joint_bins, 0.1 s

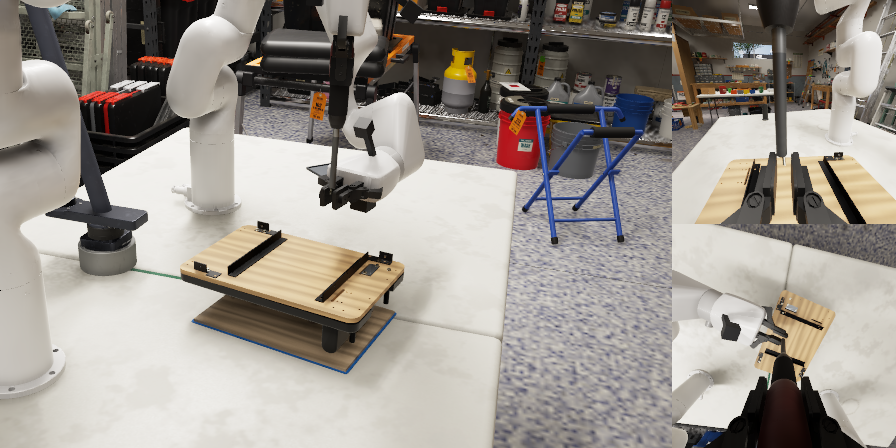R joints -12 7 59 82 -7 95 35, 424 -14 409, 0 -2 -100, 19 -98 2, 34. L joints 5 22 8 128 86 90 -150, 422 1 201, -26 -97 1, -97 26 0, 14. Camera 670 -1010 610, -22 89 -40, 96 26 5

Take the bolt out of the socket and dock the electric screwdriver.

128 128 128 128 128 128 128 0 128 128 128 128 128 128 128 0
